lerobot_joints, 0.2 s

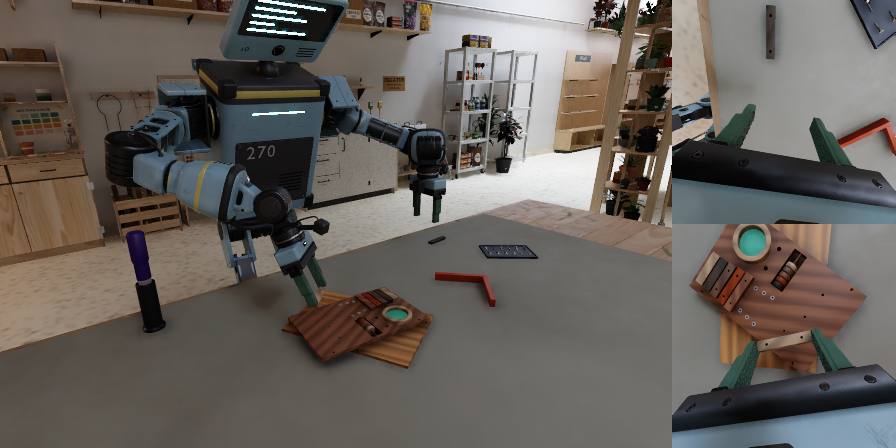R joints 99 36 -101 89 -105 50 12, 575 -146 82, 28 28 -92, 71 -70 0, 71. L joints 61 60 -46 113 68 -97 128, 427 341 122, 0 0 -100, 100 -8 0, 74. Torso joints 456. Base. Camera 1213 -500 472, -80 51 -31, 55 83 -3
{"right_j1.pos": 98.7, "right_j2.pos": 36.1, "right_j3.pos": -100.5, "right_j4.pos": 88.8, "right_j5.pos": -104.6, "right_j6.pos": 49.9, "right_j7.pos": 12.0, "right_grip.pos": 65, "left_j1.pos": 60.7, "left_j2.pos": 59.6, "left_j3.pos": -46.4, "left_j4.pos": 113.1, "left_j5.pos": 68.1, "left_j6.pos": -96.9, "left_j7.pos": 128.4, "left_grip.pos": 67, "t1.pos": 456.1, "forward.pos": 0.0, "left.pos": 0.0, "turn_left.pos": 0.0}

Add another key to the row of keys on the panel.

{"right_j1.pos": 95.6, "right_j2.pos": 35.3, "right_j3.pos": -98.0, "right_j4.pos": 85.1, "right_j5.pos": -97.9, "right_j6.pos": 43.3, "right_j7.pos": -6.0, "right_grip.pos": 55, "left_j1.pos": 60.6, "left_j2.pos": 59.6, "left_j3.pos": -46.4, "left_j4.pos": 113.1, "left_j5.pos": 68.0, "left_j6.pos": -96.9, "left_j7.pos": 128.4, "left_grip.pos": 67, "t1.pos": 456.1, "forward.pos": 0.2, "left.pos": -0.1, "turn_left.pos": 0.0}
